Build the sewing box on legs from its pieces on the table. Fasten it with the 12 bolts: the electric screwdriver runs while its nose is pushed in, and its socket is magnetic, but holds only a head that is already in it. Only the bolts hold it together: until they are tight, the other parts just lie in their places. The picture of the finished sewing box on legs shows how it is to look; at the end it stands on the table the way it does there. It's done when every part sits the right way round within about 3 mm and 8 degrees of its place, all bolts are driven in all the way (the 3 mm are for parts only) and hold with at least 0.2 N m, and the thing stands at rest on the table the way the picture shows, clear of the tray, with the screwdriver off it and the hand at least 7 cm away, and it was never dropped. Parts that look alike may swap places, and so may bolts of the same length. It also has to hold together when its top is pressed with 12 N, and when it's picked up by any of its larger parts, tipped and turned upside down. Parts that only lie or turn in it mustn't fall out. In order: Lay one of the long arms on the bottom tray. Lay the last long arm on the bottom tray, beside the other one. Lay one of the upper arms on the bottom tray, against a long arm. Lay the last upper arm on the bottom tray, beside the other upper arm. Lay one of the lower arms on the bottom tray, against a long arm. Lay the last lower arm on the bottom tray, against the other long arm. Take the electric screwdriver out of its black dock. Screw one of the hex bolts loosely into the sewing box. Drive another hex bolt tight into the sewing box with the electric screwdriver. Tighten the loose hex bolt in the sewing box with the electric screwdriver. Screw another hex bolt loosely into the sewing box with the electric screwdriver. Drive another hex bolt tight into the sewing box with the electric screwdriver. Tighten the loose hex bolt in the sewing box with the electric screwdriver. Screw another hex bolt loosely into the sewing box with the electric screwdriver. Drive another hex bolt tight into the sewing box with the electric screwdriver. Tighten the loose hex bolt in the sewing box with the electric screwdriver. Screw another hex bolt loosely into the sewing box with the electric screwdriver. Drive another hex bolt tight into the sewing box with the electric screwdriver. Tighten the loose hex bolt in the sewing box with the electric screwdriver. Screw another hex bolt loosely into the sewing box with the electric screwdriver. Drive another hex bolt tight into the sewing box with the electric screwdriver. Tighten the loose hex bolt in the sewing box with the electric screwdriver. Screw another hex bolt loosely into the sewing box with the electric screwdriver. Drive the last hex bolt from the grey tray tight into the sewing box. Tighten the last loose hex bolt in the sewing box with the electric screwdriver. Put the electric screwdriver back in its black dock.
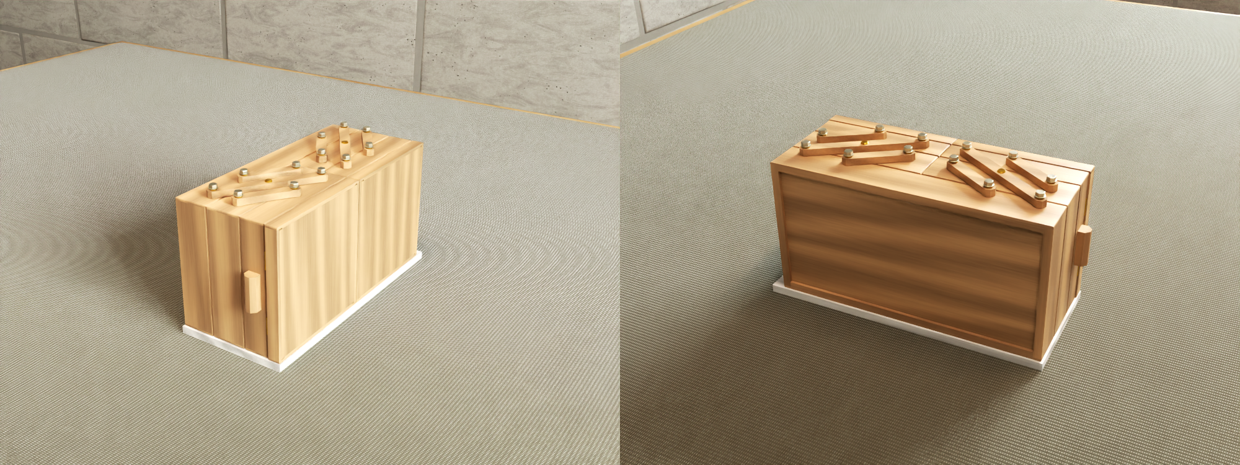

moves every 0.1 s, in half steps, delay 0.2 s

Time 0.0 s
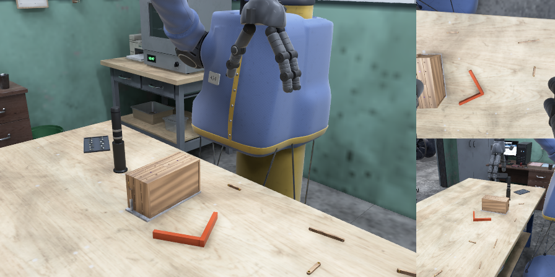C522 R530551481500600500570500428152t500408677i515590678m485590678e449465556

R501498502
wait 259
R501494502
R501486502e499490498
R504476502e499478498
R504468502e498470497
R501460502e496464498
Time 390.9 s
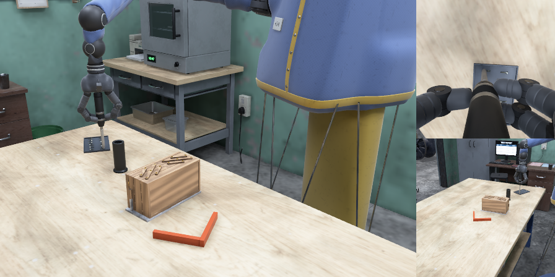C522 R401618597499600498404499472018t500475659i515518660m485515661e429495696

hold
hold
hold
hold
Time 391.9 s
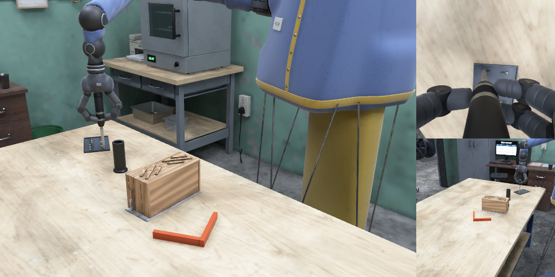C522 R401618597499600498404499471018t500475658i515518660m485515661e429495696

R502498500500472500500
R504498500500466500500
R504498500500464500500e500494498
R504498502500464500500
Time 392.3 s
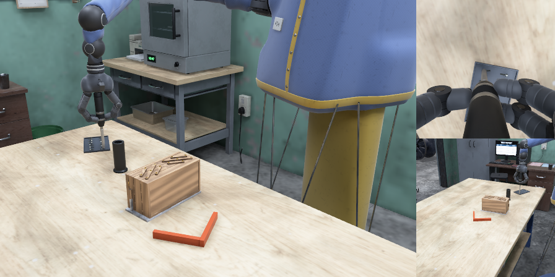C522 R401618597500600497413499450018t500475658i515518660m485515661e430495696

R504498502500464500500
R504498502500464500500
R504498502500464500500
R504498500500464500500e498492496
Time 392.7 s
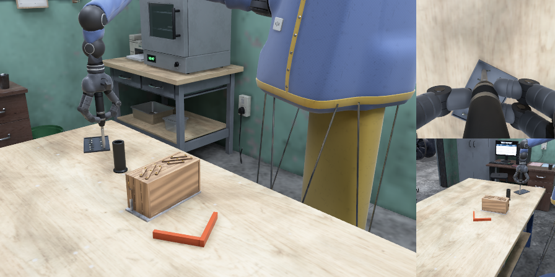C522 R401618598501600497428499431018t500475658i515518660m485515661e430493696

R504498500500462500500
R504498500500462502500
R504498502500464502500
R504498502500464500500
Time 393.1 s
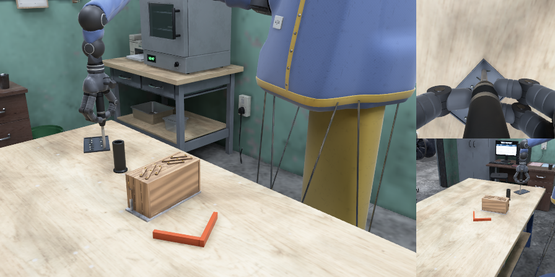C522 R401618598501600497450498413018t500475658i515518660m485515661e430491696

R504498502502464500500
R504498500502464500500e498492492
R504498500500464500500
R504498502500464500500
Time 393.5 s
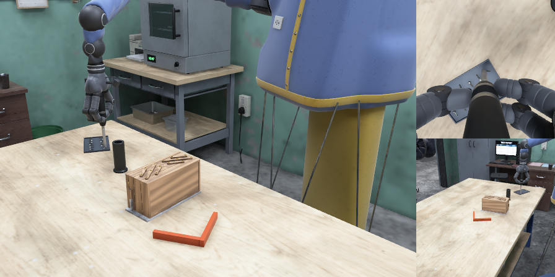C522 R402618599502600498479498402018t500475658i515518660m485515661e430490695

R504498502500464500500
R504498502500464500500e498494494
R504498500500464500500
R504498500500464500500
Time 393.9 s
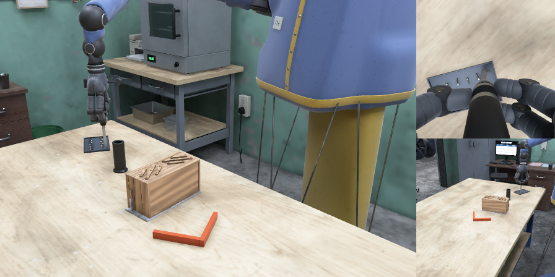C522 R402618599502600498503498400018t500475658i515518660m485515661e430488695

R504498500500464500500
R504498502500464500500
R504498502502464500500e498492492
R504498500502464502500
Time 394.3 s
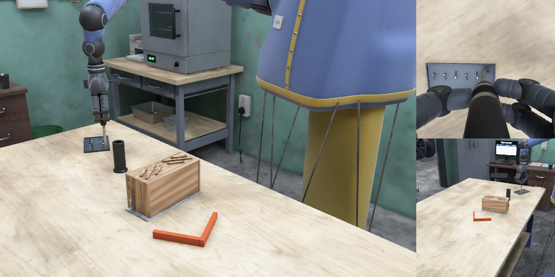C522 R402618600503600499533498406018t500475658i515518660m485515661e430487694

R504498500500464502500
R504498502500466500500
R504498502500470500500e500494494
R506498500500474500500
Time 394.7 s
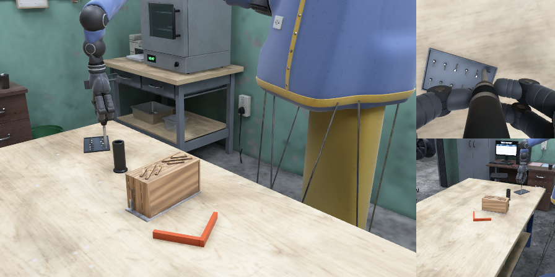C522 R403618600503600499555498416018t500475658i515518660m485515661e430485694

R510498494502484500500
R514498492502492500500
R510498492
hold
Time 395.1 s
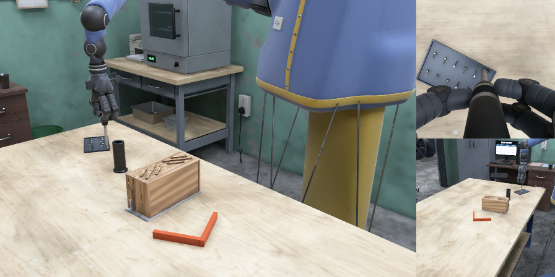C522 R404618599503600500566499425018t500475658i515518660m485515661e429484692

hold
hold
hold
hold
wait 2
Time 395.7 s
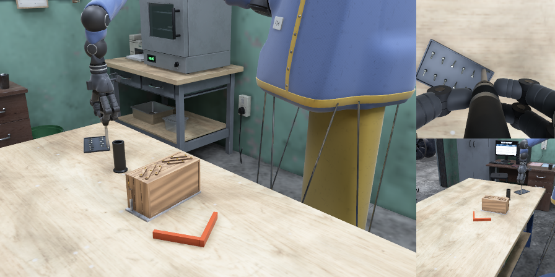C522 R404618599503600501566499425018t500475658i515518660m485515661e429484691

hold
hold
hold
hold
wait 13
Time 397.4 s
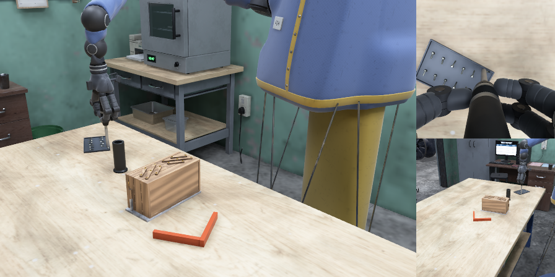C522 R404618599503600501566499425018t500475658i515518660m485515661e429484691

hold
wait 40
R504496498
R504494496
R504490496
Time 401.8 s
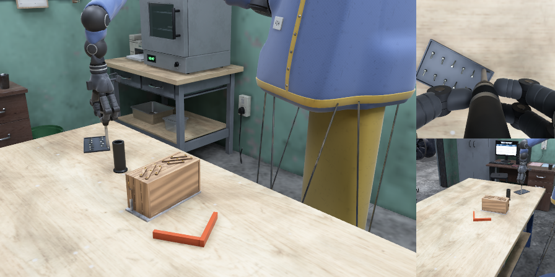C522 R404618599503600500566499425018t500475658i515518660m485515661e429484691

R504484498498502500500
R502484502496510498500
R498488508494518496500
R496494510490524494500
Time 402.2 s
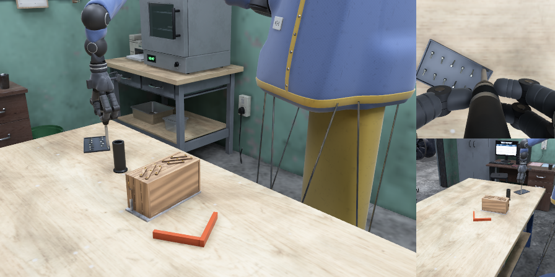C522 R405617599503600499563497423018t500475658i515518660m485515661e430484693

R496496512488528492500
R494498514488532490500e515522544
R494498514490534490500
R494496516490534488500
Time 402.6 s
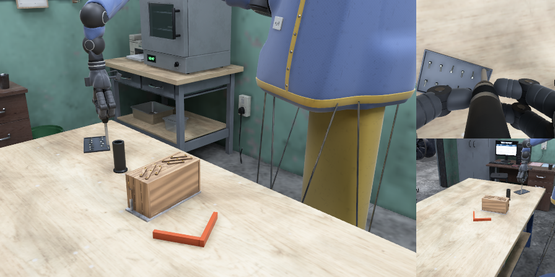C522 R403617601508599490545487412018t500475658i515518660m485515661e433488702

R496498516488532488500
R494498516488532488500
R496500516490534486500
R494498514492534484500
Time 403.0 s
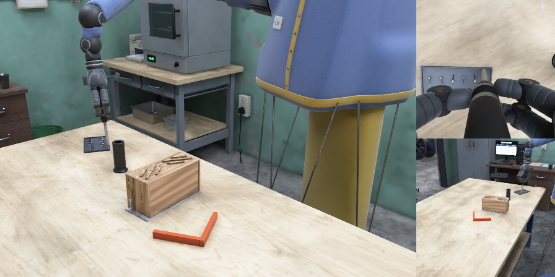C522 R402617605514597480520477405018t500475658i515518660m485515661e437493712

R496500512492532484500e516520528
R496500514492532484500
R496500514492532484500
R494500516492532482500
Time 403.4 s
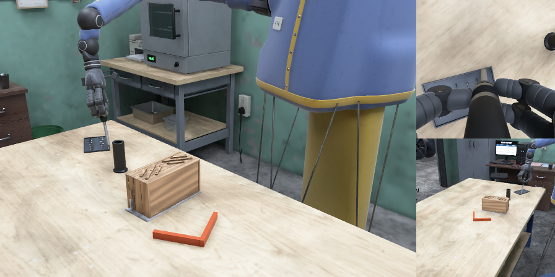C522 R400618607519593470493471405018t500475658i515518660m485514661e441498719

R494502514492530480500
R496502514492530480500
R496504514494530480500e512520520
R496504514494530480500
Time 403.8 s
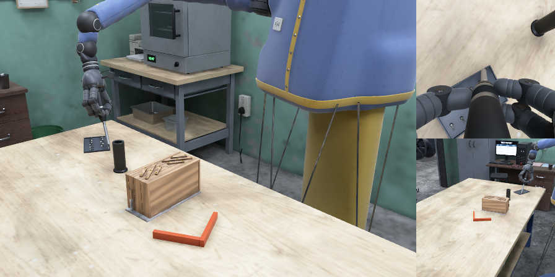C522 R399619611524588460466469411018t500475658i515518660m485514661e444503725

R496504514494530478500
R496506514496528476500
R496504512496528478500
R496504512496528476500
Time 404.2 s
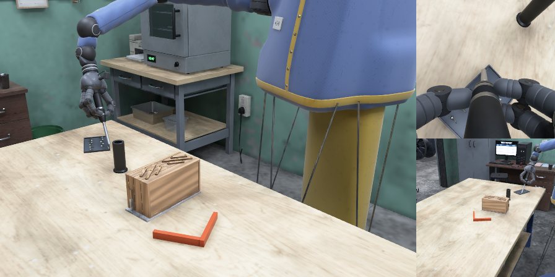C522 R397621613529582451443474422018t500475658i515518660m485514661e447507728

R498504514496526476500
R496506512496526476500e504518506
R498508512498526474500
R498508512498526472500
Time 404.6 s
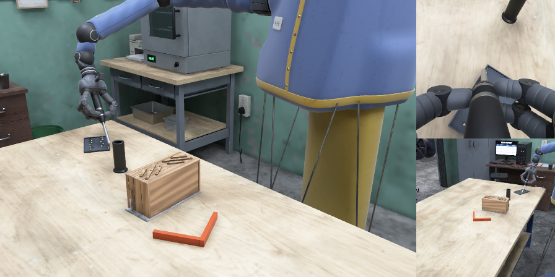C522 R396623616533574442422486439018t500475658i515518660m485514661e449511731

R498510510498526472500
R496508512498524472500
R498506512498522472500
R500508512498522472500t500513494
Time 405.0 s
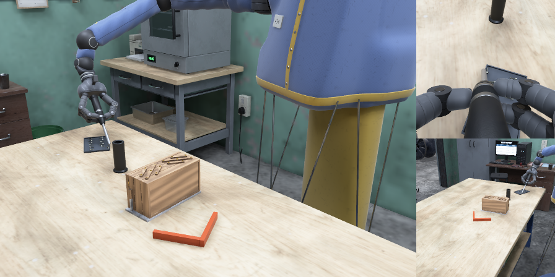C522 R395625618536567435412502453018t500475658i515518660m485514661e450516732

R498508510500522472500
R498508510500522470500
R498508510500520468500
R500510510500520468500
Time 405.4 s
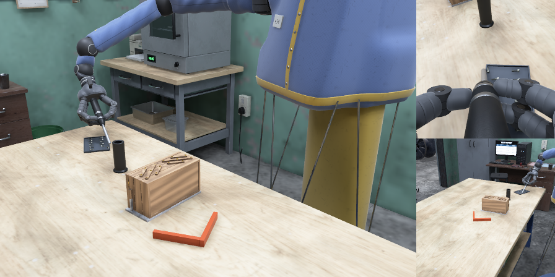C522 R394627621539558429408522468018t500475658i515518660m485514661e450521732

R500510508500518470500
R500510508500516470500
R500508504500514472500e494520490
R500506504502512478500
